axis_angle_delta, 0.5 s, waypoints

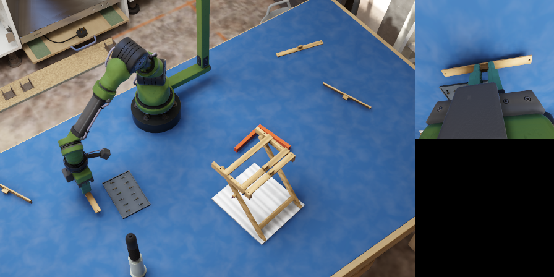R 144 -348 38, 1 0 -100, -100 4 -1, 17. Camera 1139 -574 1605, -48 33 -81, 57 82 0

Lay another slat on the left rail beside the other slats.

position: 15.9 8.1 8.7; rotation: 0.13 -0.10 0.99 33.5; gripper: 0.0
